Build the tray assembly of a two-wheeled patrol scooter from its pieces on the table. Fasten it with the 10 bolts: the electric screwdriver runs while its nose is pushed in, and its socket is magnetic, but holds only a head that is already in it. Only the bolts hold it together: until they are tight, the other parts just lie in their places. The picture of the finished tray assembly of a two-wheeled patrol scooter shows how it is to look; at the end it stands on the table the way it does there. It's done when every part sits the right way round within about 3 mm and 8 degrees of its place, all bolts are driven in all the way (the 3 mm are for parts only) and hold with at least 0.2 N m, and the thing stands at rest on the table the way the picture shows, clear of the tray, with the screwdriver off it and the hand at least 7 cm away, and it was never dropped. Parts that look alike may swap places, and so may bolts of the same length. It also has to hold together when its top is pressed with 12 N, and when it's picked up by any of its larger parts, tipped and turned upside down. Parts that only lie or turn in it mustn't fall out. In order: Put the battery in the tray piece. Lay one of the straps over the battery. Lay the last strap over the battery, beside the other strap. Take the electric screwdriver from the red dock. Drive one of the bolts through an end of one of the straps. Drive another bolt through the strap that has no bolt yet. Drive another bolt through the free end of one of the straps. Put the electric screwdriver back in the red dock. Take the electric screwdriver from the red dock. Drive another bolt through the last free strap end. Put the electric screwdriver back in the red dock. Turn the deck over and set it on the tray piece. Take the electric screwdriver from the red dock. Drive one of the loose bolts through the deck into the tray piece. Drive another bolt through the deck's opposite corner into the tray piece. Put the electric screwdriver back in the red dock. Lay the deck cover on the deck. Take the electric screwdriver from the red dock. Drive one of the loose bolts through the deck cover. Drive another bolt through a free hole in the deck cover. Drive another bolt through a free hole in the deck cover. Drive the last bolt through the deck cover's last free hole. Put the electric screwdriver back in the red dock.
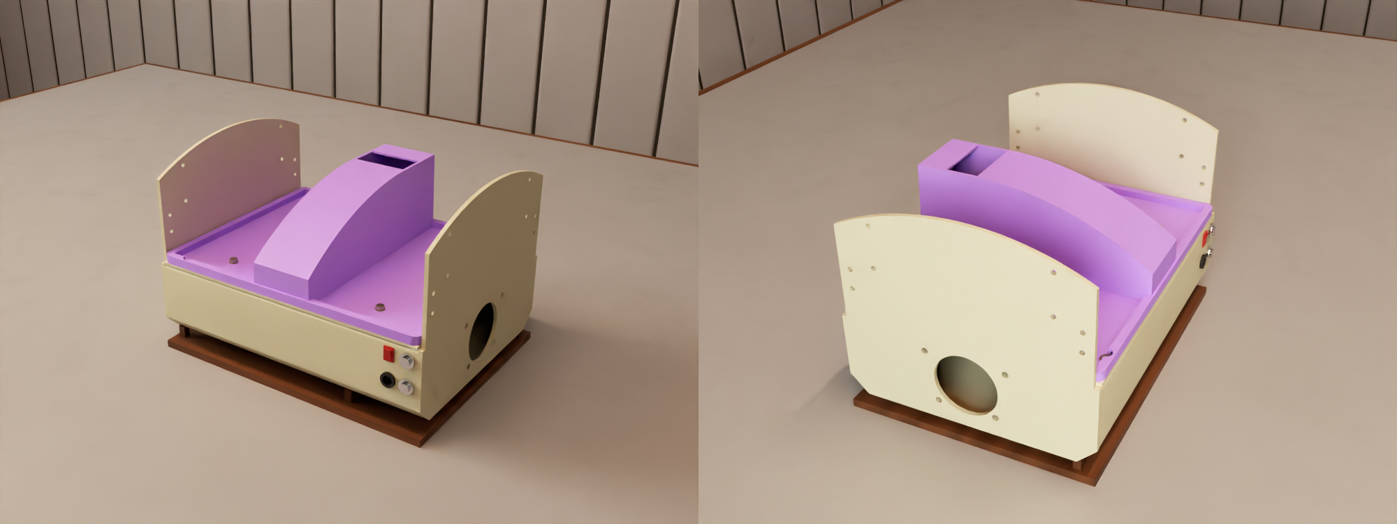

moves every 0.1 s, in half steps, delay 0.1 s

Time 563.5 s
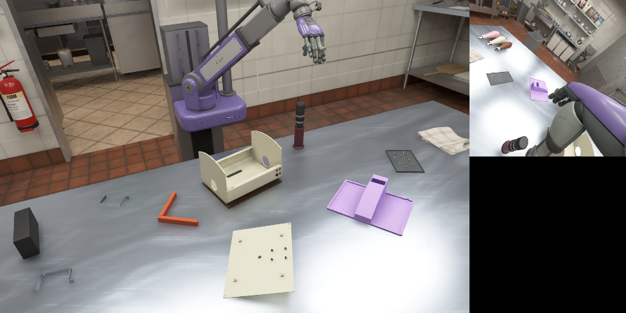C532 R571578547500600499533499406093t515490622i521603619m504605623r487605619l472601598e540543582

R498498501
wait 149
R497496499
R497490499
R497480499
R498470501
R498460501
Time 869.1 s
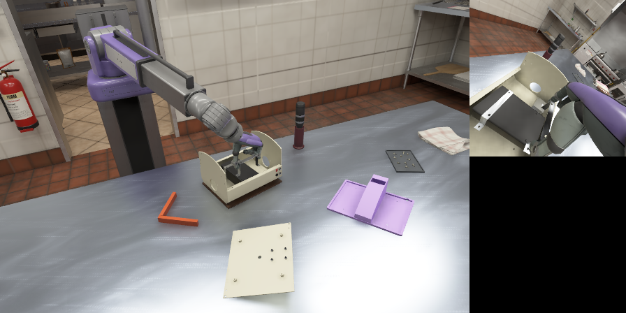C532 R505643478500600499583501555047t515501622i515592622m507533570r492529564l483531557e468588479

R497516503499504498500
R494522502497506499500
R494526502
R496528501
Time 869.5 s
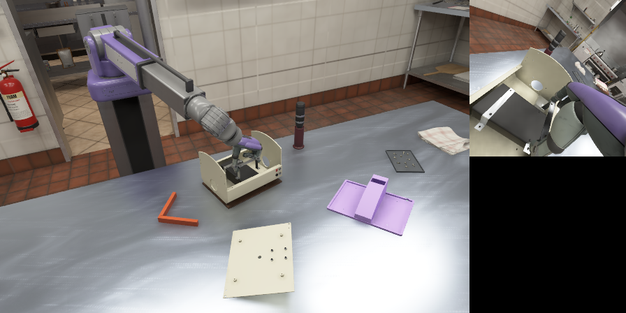C532 R505646479500600498585501553047t515501622i515592622m507533570r492529564l483531557e468591480

R499530503
R499536503
R498534501
R498526501
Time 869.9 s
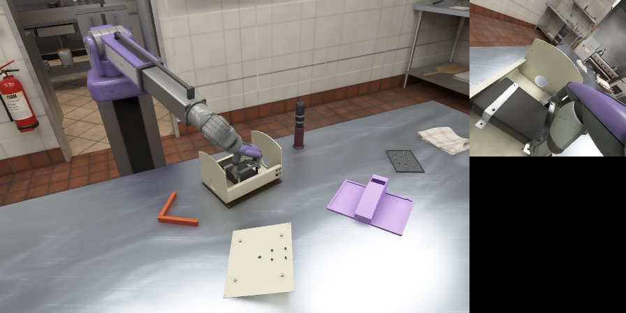C532 R505654479501600498585501553047t515501622i515592622m507533570r492529564l483531557e467598480

R498514501500502500500
hold
hold
hold
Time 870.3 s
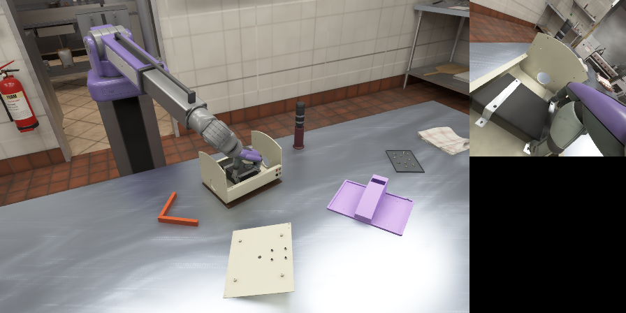C532 R505656479500600498585501552047t515501622i515592622m507533570r492529564l483531557e467600480

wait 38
Ri500491501
hold
hold
hold
hold
hold
hold
hold
hold
Rt500515500
hold
hold
hold
hold
hold
hold
hold
hold
hold
hold
R498500501
R498502501502500499500
R497504503
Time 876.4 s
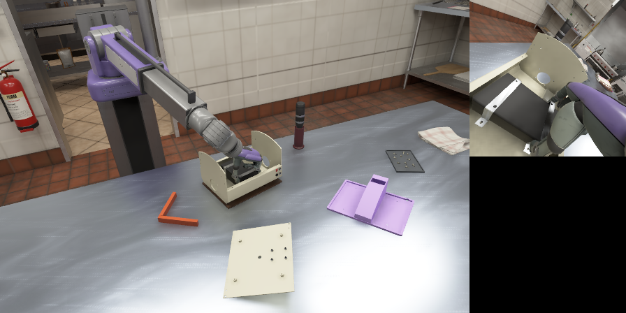C532 R505657479500600498585501552047t515501622i515592622m507533570r492529564l483531557e467601480

R497504503502500499500
R498504501
R500504500501500497500t501515500
R500504500
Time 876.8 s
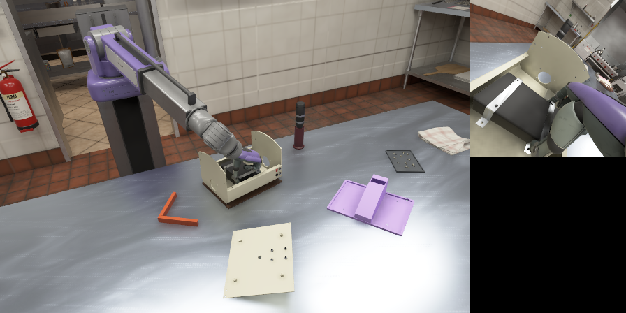C532 R505658479501600499585500552047t514501622i515592622m507533570r492529564l483531557e467602479

R499504498t501515500i501491501
Ri501490501
R498498501t501513499i500488501
R497500503
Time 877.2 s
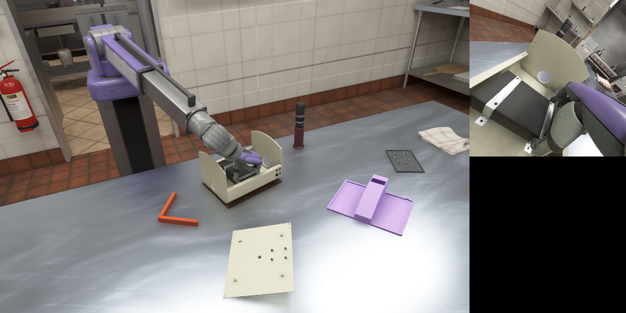C532 R505658478502600500585498552040t515507623i516590622m507533570r492529563l484531557e467603479

hold
hold
Ri501489501
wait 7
R498500501
hold
R498498501
hold
R497500503
hold
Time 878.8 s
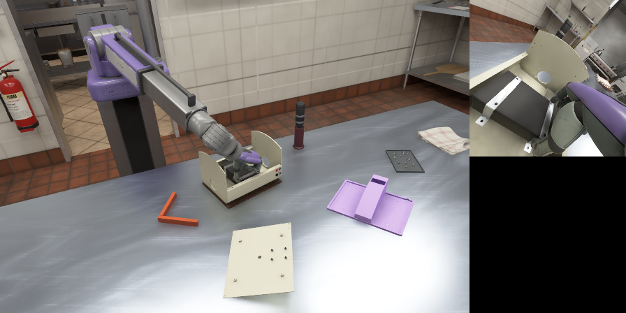C532 R505658479502600500585499552040t514506622i515589622m507533570r492529563l484531557e467602479

R497498503
Ri501488501
hold
R498498501
R499498498t501510500i501491501
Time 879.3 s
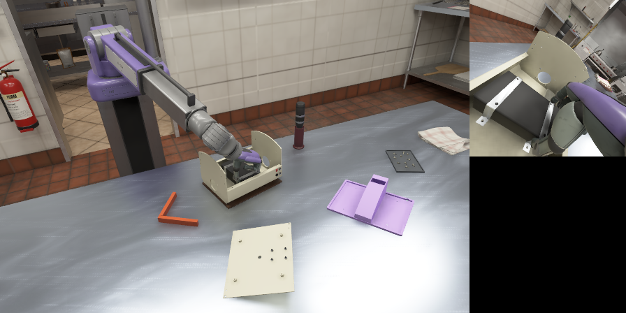C532 R505658479502600500585499552040t515506622i515589622m507533570r492529563l484531557e467602479

Rt501507500i501494501
Rt500505500i500496501m500500502r499500501l500500502
Rt500506500i500495501m500500504r499500503l500500503
Rt500511500i500489501m500500503r500500502
R496500501t500512499i500488501m500501500r500501499l501500500
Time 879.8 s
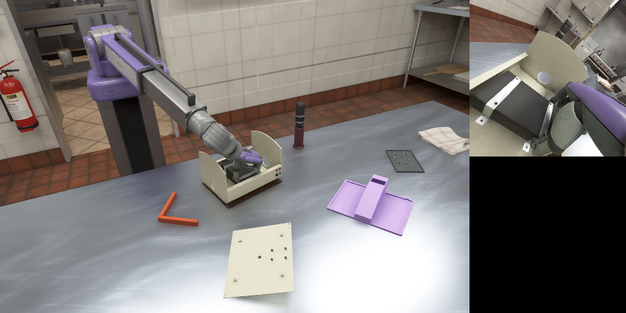C532 R505658479502600500585499552041t515506622i515590622m507532573r492529565l483531559e467602479

Rt500513499i500487501m500500498r500500498
Rm500500497r500500498l500500498
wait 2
Rr500500499
Ri501488501
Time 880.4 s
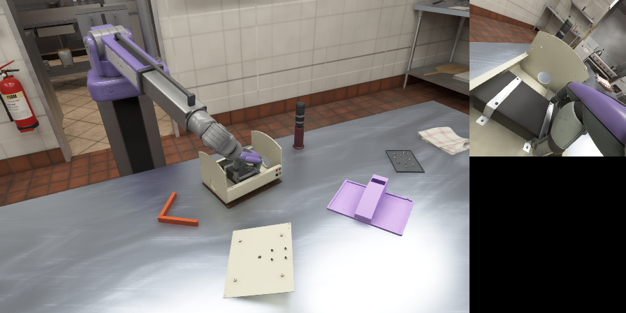C532 R505658479502600500585499552042t515505622i514591622m507533570r492529563l483531557e467602479

hold
Rt501510500i501490501
Rt500504500i500496501
Rt500499500i499500500
Ri499500500
Rt500499500i500499500
R498498501t500499500i501500500
Rt500497500i501502500
Rt500493500i500506499m500500504r500500503l500500502
Rt500490500i500510497m500501510r500501507l499501508
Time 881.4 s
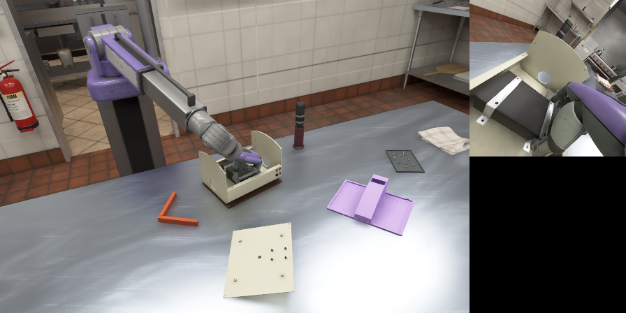C532 R505658479502600500585499552046t515503622i515593621m507533570r492529563l483531557e467602479

Rt500491500m500502511r500500505l499501507
Ri501504499m500503510r499502509l499501507
Rm499502507r499502508l500501506
Rm499502505l500501505
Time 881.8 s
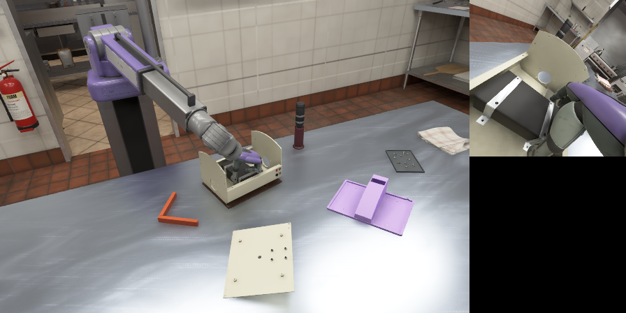C532 R505658479502600500585499552061t515493622i515602619m507535583r492530572l482532566e467602479

Rr500501504l500501504
hold
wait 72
R497498503
R494496506500498500500
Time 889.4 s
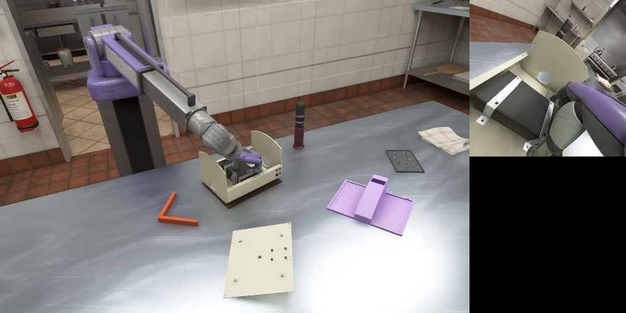C532 R505658479502600500585499552062t515492622i516601619m506536587r491532578l482533571e467602479

R489496512
R486494520501496502500
R481494525501496502500
R478494529501494502500
